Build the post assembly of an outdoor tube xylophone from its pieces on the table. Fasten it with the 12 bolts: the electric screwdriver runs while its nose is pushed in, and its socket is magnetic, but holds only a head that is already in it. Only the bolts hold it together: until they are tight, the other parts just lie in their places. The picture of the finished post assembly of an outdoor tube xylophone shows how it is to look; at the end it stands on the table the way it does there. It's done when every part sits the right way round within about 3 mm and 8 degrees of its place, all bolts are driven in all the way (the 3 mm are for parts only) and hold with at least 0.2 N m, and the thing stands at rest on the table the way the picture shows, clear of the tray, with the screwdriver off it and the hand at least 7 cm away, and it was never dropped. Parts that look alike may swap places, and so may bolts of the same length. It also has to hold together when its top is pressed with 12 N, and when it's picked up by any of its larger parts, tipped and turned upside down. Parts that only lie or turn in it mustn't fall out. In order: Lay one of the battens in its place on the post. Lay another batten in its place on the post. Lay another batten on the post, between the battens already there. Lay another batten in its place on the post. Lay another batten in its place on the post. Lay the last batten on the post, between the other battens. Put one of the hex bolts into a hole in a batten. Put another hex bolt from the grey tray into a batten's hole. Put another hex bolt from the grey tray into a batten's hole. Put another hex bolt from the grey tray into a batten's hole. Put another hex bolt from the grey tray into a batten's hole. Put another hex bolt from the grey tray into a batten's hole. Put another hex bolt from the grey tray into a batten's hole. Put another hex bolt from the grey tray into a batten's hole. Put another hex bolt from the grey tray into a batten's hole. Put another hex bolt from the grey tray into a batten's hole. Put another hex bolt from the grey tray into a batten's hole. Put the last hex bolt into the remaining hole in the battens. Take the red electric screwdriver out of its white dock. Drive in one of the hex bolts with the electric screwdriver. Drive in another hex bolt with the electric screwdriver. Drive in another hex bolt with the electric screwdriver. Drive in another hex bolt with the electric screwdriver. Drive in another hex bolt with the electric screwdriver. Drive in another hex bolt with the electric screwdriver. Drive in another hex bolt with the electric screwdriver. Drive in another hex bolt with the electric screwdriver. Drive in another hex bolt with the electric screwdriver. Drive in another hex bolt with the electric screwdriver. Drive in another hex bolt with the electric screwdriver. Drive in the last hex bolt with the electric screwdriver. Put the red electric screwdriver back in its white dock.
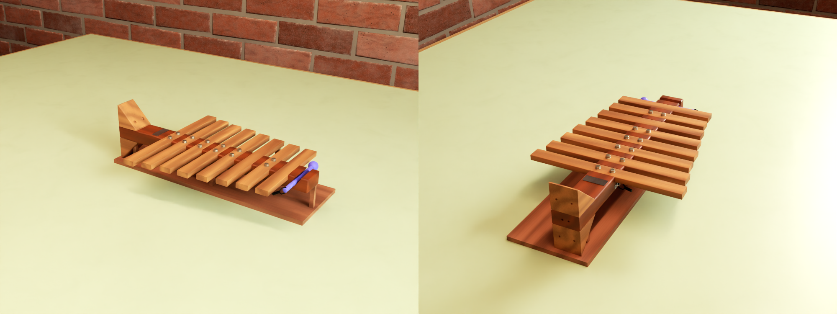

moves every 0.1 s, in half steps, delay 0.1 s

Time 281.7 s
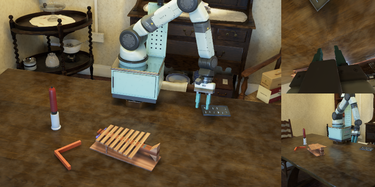C531 R594743623497594465593490464041e565613649

R594528558526462489500
R595532560528460490497
R594536558527462493500
R592542557526464495500
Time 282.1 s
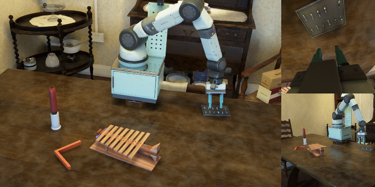C531 R614749636511598484599488488045e567619641

R583548551524468496500
R565548541516478497500
R547542530510488499500
R527530518504494499500
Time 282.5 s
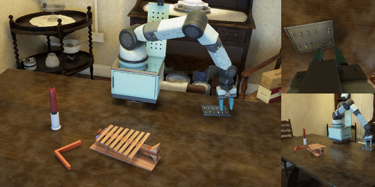C531 R630759646514599501599486506042e571636631

R511518507
R503508503
hold
hold
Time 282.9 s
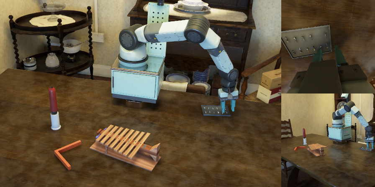C531 R633762648515599502599485508042e574642631

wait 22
R500502500500500500469
R500504500
R500508500500502500500
R499510498
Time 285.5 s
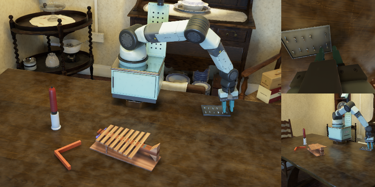C531 R633763648515599502599485508023e574642631

R501510497500502500500
R501508497
hold
hold
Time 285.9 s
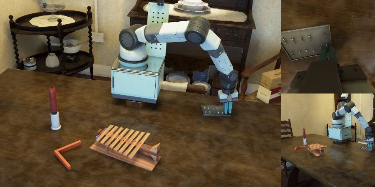C531 R633764647515599502599485506011e575643631

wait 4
R500502500
R501504502
R501508502
R500508500
R500506500
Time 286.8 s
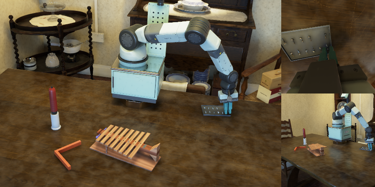C531 R633765647515599502599485506011e575644631

R500504500
R500504500
R502504499
hold
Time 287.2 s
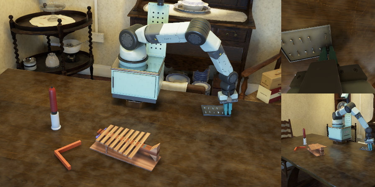C531 R633766647515599502599485506011e576645631

R500500500
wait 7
R500500500500500500489
hold
hold
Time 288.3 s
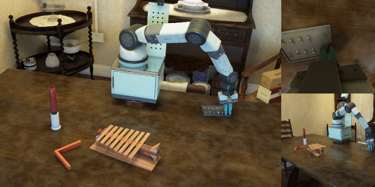C531 R633766647515599502599485506008e576645631

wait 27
R500498500
R498492501
R493480498
R483464487
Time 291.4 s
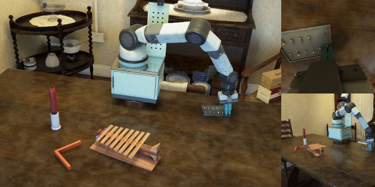C531 R633766647515599502599485506006e576644631

R470450474500502500500
R450446460498504501500
R436450450496504501500
R427454443494506502500
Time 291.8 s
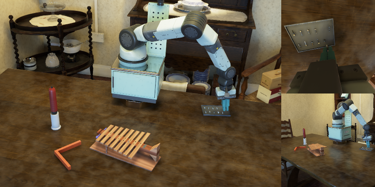C531 R626756642515599501599485505006e569634628

R421460438494508500500
R421464438492510501500
R421468438490512501500
R420472439488514502500
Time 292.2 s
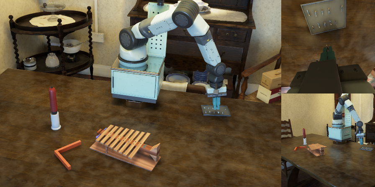C531 R610748630515599495599485500006e558621627

R415476438486516503500
R413478437486516503500
R411482438484518503500
R408484437482520504500
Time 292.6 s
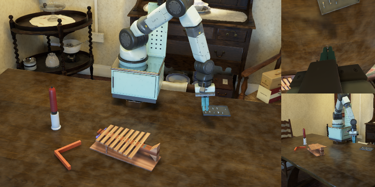C531 R593742617513598485599486491006e551611632

R410486436480522505500
R409488434481522507500
R412490435479524507500
R412492435477526508500
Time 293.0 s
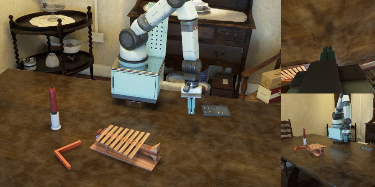C531 R574739603506595471597487478006e552606639

R414492435475528509500
R411494432475532513500
R411494432474532516500
R409496432472534516500
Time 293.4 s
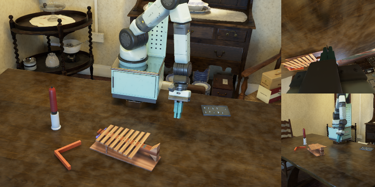C531 R555738589492589455591488460006e546607632

R412500435471538519500e526536476
R412504435470542523500
R416506436471542527500
R422508440472542529500
